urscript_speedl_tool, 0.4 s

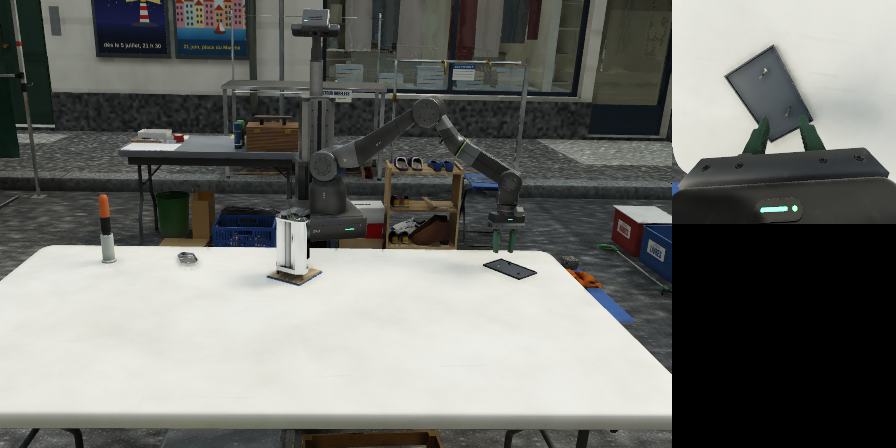R 572 694 1903, -3 99 -11, -98 -5 -21, 42. Base. Camera 1518, 1 31 95, 100 -2 0

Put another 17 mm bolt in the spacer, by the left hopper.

speedl(in_tool([-0.020, 0.003, 0.005, -0.01, 0.00, 0.69]), a=5)
rq_move(158)
set_base([0.000, 0.000, 0.000])
